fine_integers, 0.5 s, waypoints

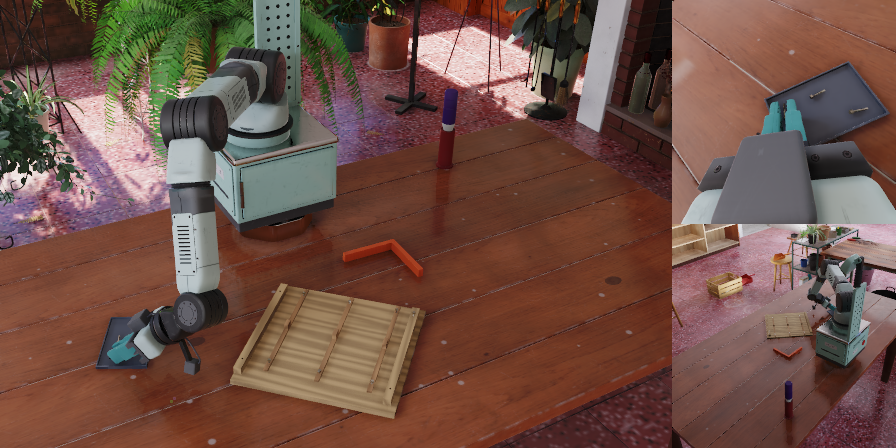R 327 -471 25, -53 -58 -62, -74 68 0, 10. Camera 1553 -698 1068, -73 42 -54, 48 88 2
32690,-47125,2451,9116,-20817,4460,1035

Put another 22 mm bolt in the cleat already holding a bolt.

32703,-47138,2125,9120,-20815,4463,1035
